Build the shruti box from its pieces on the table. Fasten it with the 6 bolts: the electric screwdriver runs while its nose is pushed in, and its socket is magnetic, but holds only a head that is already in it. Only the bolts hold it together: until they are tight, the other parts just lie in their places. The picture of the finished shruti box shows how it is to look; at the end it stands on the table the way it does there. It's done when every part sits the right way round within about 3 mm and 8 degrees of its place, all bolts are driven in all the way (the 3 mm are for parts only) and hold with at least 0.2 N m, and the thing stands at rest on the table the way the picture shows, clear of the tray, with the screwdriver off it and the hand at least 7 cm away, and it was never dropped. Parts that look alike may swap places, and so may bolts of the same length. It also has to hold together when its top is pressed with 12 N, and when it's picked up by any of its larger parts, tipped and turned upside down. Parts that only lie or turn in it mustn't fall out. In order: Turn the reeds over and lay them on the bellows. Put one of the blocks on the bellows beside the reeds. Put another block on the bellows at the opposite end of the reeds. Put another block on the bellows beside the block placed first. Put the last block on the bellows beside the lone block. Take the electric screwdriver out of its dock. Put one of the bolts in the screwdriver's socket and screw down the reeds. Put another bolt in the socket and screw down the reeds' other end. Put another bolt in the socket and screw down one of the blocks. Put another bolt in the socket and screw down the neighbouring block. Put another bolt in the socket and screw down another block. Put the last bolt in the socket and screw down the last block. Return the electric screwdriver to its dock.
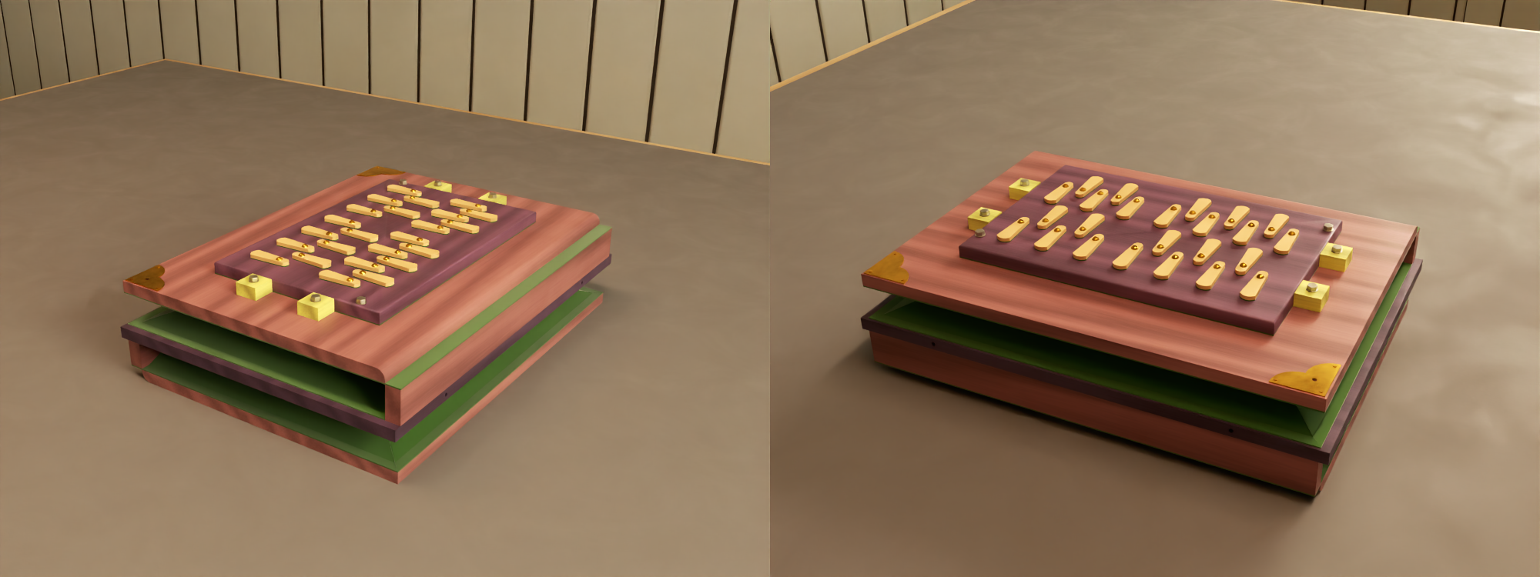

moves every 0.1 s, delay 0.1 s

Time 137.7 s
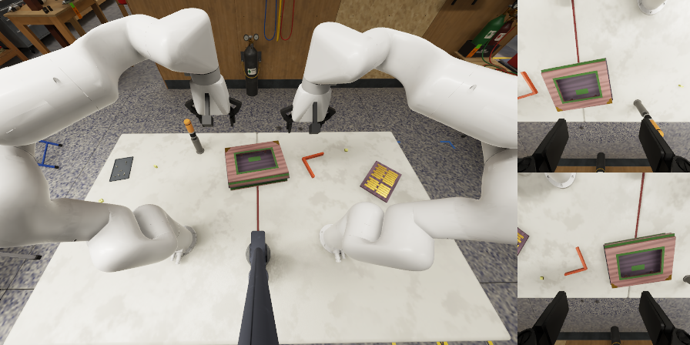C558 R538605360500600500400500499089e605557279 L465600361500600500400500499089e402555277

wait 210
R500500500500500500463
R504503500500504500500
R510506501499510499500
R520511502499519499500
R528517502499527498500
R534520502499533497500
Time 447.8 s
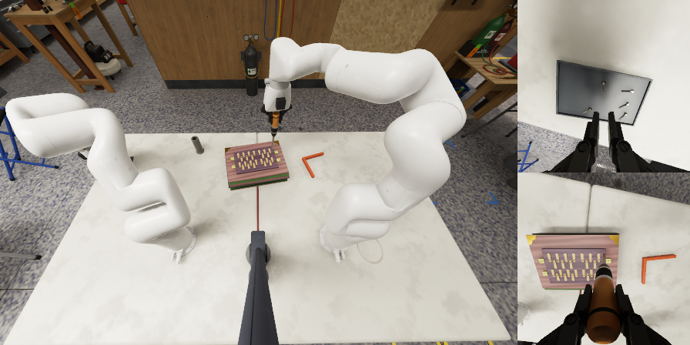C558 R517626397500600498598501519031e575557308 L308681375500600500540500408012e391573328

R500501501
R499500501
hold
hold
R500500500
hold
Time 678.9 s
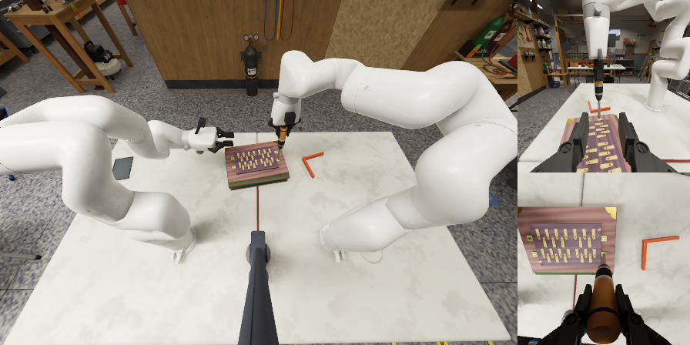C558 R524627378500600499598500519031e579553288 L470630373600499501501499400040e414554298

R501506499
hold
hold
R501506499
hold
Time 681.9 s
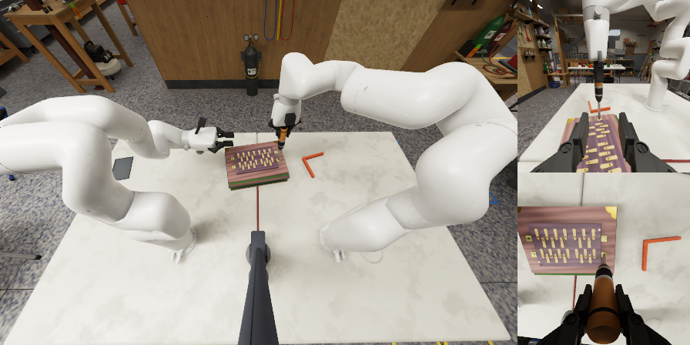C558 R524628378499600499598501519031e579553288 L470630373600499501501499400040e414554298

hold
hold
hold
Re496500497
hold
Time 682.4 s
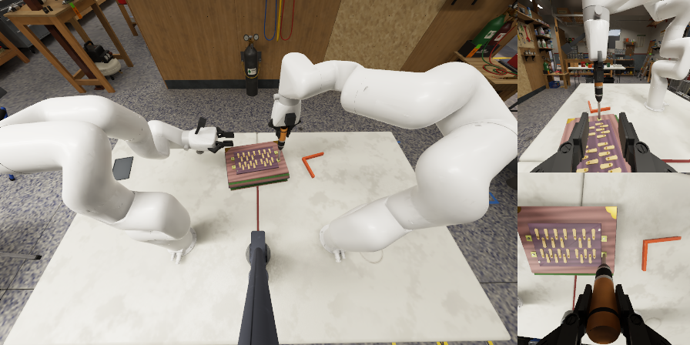C558 R524628378499600499598501519031e579553288 L470630373600499501501499400040e414554298

hold
hold
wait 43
R501504499
R501500499
R501496499
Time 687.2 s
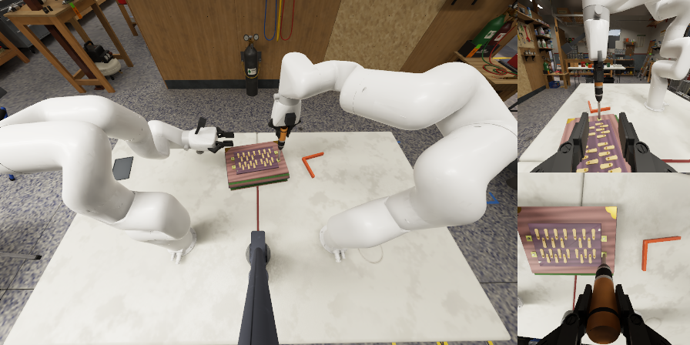C558 R524628378499600499598501519031e578553287 L470630373600499501501499400040e414554298

R501492499
R498486499500504499500
R492480498499510499500
R484485497499519500500
R477491497500527500500
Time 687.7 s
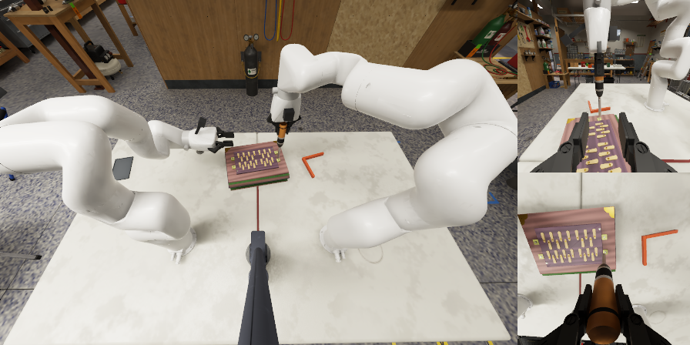C558 R522622377500600499600501508031e578553287 L470630373600499501501499400040e414554298

R473495497500532500500
R472496496500533500500
R471496496501534500500
R471499495501534500500
R471501496500534500500
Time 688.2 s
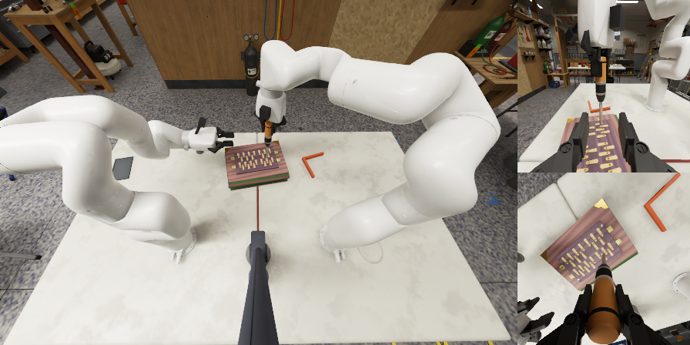C558 R507620375499600500586501449031e575553291 L470630373600499501501499400040e414554298

R472501496500535500500
R473501495500532500500
R476501496500528501500
R482501498500522501500
R488500499500513500500
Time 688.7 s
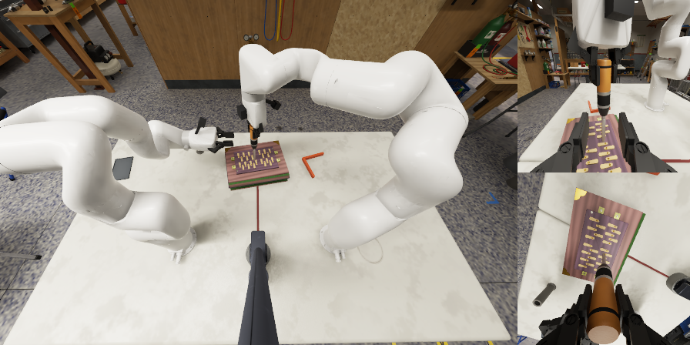C558 R494621373499600500543500410031e571555298 L470630373600499501501499400040e414554298

R492499498500506500500
R495500499
R498499500
R499499499
hold
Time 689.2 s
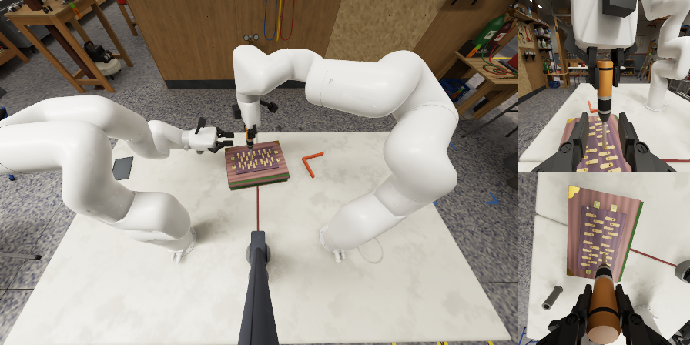C558 R490621372499600500536500407031e569555300 L470630373600499501501499400040e414554298

hold
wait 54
L504501500500500500508
L511502500
L521504499
L528504499
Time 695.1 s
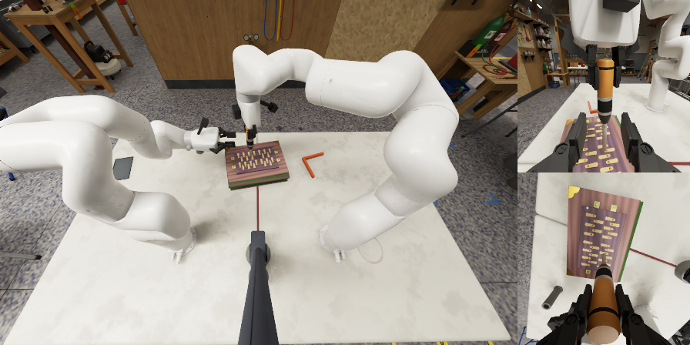C558 R490621372499600500536500407031e569555300 L473631373600499501501500400049e415554298

L532504498
L530502499
L526501499
L519500500
L514499500
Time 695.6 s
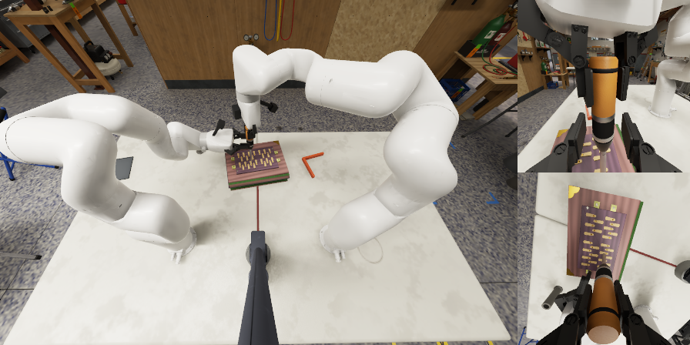C558 R490621372499600500536500407031e569555300 L488632372600499501501499400048e417555299

L509500500
L504500501
hold
hold
L500499500500500500460
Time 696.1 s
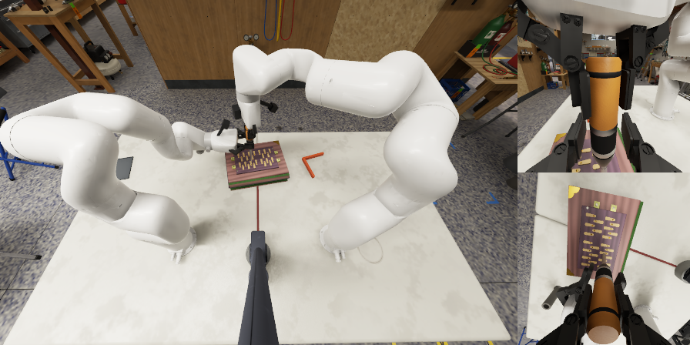C558 R490621372499600500536500407031e569555300 L492632372600499501501499400048e418555299

L500499500500500500460
L500500500500500500460
L500500500500500500460
hold
hold
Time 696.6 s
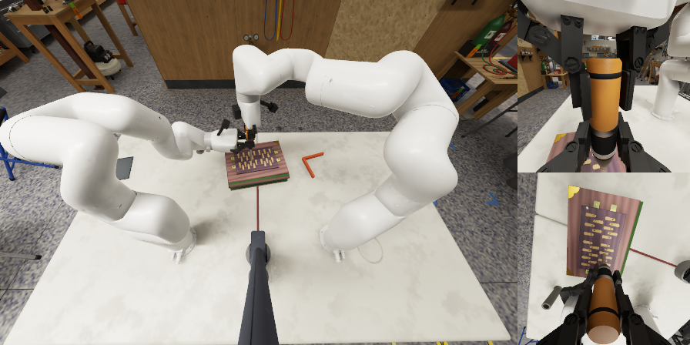C558 R490621372499600500536500407031e569555300 L492632372600499501501499400031e418555299

hold
hold
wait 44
R500500500500500500521
hold
hold
